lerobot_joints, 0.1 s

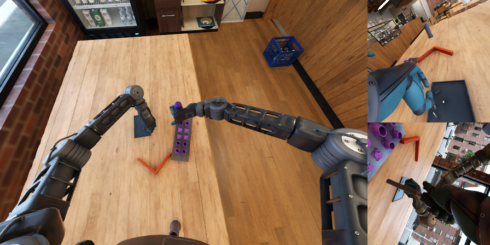R joints 81 31 -105 94 -5 24 -2, 525 105 195, 59 74 -30, -79 61 -4, 0, tips 66 95 79, 21 30 72, 5 27 64, -12 29 63. L joints 43 36 -50 73 88 -105 -104, 466 245 26, -10 8 -99, 71 71 -2, 3, tips 17 -34 107, 18 -60 108, 7 -43 74, -10 -41 66. Torso joints 329. Base. Head 7 66. Camera 219 7 710, 41 5 -91, 12 -99 0
{"right_j1.pos": 81.3, "right_j2.pos": 30.9, "right_j3.pos": -104.8, "right_j4.pos": 94.0, "right_j5.pos": -5.5, "right_j6.pos": 23.5, "right_j7.pos": -2.1, "right_grip.pos": 0, "right_thumb_x.pos": 66.3, "right_thumb_y.pos": 95.0, "right_thumb_z.pos": 78.8, "right_index_x.pos": 21.0, "right_index_y.pos": 30.1, "right_index_z.pos": 72.3, "right_middle_x.pos": 4.9, "right_middle_y.pos": 27.4, "right_middle_z.pos": 64.5, "right_ring_x.pos": -11.7, "right_ring_y.pos": 29.2, "right_ring_z.pos": 62.9, "left_j1.pos": 43.1, "left_j2.pos": 36.0, "left_j3.pos": -49.7, "left_j4.pos": 73.4, "left_j5.pos": 87.5, "left_j6.pos": -105.0, "left_j7.pos": -103.9, "left_grip.pos": 3, "left_thumb_x.pos": 17.5, "left_thumb_y.pos": -33.9, "left_thumb_z.pos": 106.6, "left_index_x.pos": 18.5, "left_index_y.pos": -60.2, "left_index_z.pos": 107.7, "left_middle_x.pos": 6.7, "left_middle_y.pos": -43.2, "left_middle_z.pos": 73.8, "left_ring_x.pos": -9.7, "left_ring_y.pos": -40.6, "left_ring_z.pos": 65.5, "t1.pos": 328.9, "forward.pos": 0.0, "left.pos": 0.0, "turn_left.pos": 0.0, "pan.pos": 7.0, "tilt.pos": 65.6}

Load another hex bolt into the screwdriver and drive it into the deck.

{"right_j1.pos": 81.6, "right_j2.pos": 30.8, "right_j3.pos": -105.0, "right_j4.pos": 93.9, "right_j5.pos": -5.4, "right_j6.pos": 23.6, "right_j7.pos": -1.7, "right_grip.pos": 0, "right_thumb_x.pos": 64.4, "right_thumb_y.pos": 95.7, "right_thumb_z.pos": 79.4, "right_index_x.pos": 21.2, "right_index_y.pos": 30.0, "right_index_z.pos": 67.2, "right_middle_x.pos": 4.9, "right_middle_y.pos": 30.1, "right_middle_z.pos": 60.4, "right_ring_x.pos": -11.6, "right_ring_y.pos": 32.3, "right_ring_z.pos": 57.9, "left_j1.pos": 43.3, "left_j2.pos": 35.4, "left_j3.pos": -51.1, "left_j4.pos": 73.8, "left_j5.pos": 85.7, "left_j6.pos": -105.2, "left_j7.pos": -109.3, "left_grip.pos": 3, "left_thumb_x.pos": 17.6, "left_thumb_y.pos": -34.2, "left_thumb_z.pos": 107.0, "left_index_x.pos": 18.4, "left_index_y.pos": -60.2, "left_index_z.pos": 107.6, "left_middle_x.pos": 6.7, "left_middle_y.pos": -43.3, "left_middle_z.pos": 74.0, "left_ring_x.pos": -9.8, "left_ring_y.pos": -40.6, "left_ring_z.pos": 65.6, "t1.pos": 329.0, "forward.pos": 0.0, "left.pos": -0.1, "turn_left.pos": 0.0, "pan.pos": 7.0, "tilt.pos": 65.6}
